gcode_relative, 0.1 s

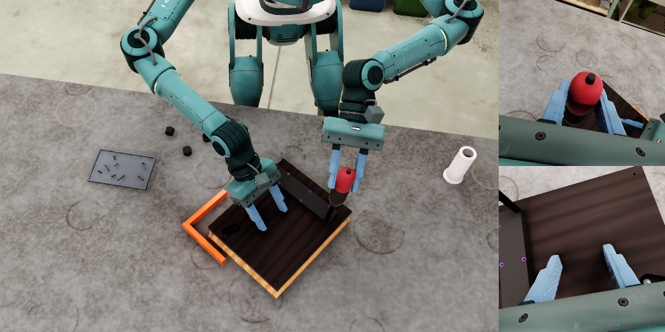R 648 -136 826, 47 38 -80, 63 -77 0, 56. L 682 -9 1000, 79 -24 -57, -26 -96 5, 33. Base. Camera 1154 -239 1830, -54 6 -84, 10 100 0

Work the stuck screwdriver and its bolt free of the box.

T1 G91 G1 X0.0 Y0.0 Z0.0 A0.0 B0.0 C0.0 S56.1
T2 G91 G1 X2.2 Y-0.6 Z0.5 A0.5 B1.2 C-0.2 S10.1
